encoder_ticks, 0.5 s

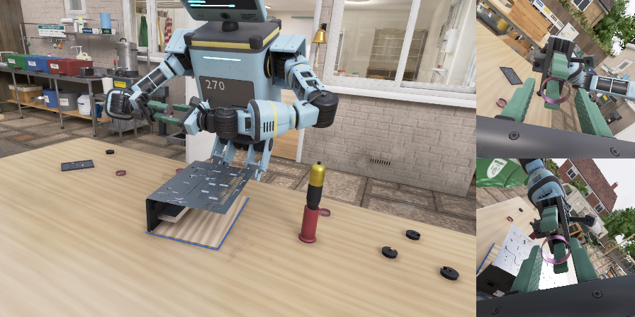R joints 63 33 -50 97 -49 46 -134, 489 -7 265, 0 100 0, 50 0 87, 36. L joints 84 41 -81 96 -12 37 -71, 489 11 265, -1 -100 0, -87 1 49, 54. Torso joints 451. Base. Camera 1269 638 480, -85 -41 -35, -45 89 5
2766,2428,1482,3152,1489,2566,519,36,3009,2519,1130,3143,1914,2465,1235,54,451,0,0,2048

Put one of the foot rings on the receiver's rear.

2765,2428,1482,3152,1489,2566,519,0,3004,2518,1133,3142,1916,2466,1232,7,451,0,0,2048
